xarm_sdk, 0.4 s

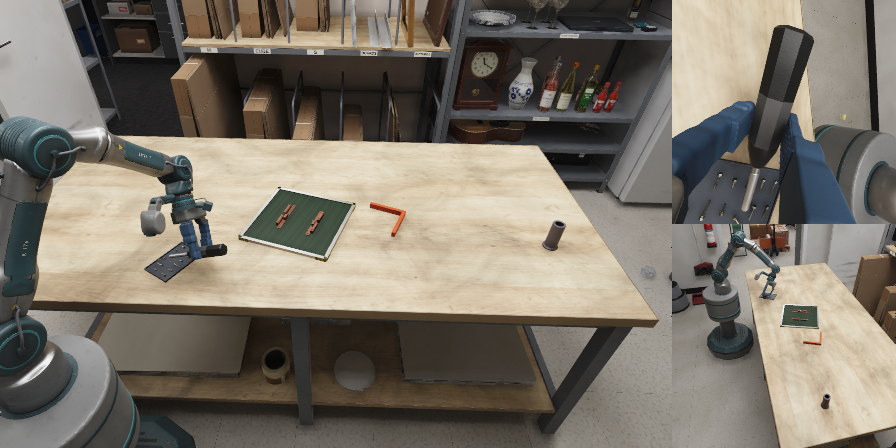R 397 -292 84, -50 -24 -83, -83 39 39, 33. Base. Camera -473 -708 926, 77 2 -63, 3 -100 1
arm.set_servo_cartesian([397.3, -292.1, 84.5, 154.8, -23.6, -104.7])
arm.set_gripper_position(309)
base.move(0.0, 0.0, 0.0)

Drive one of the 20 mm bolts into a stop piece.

arm.set_servo_cartesian([370.0, -283.0, 82.9, 172.6, -24.6, -112.6])
arm.set_gripper_position(6)
base.move(0.0, -0.1, 0.0)
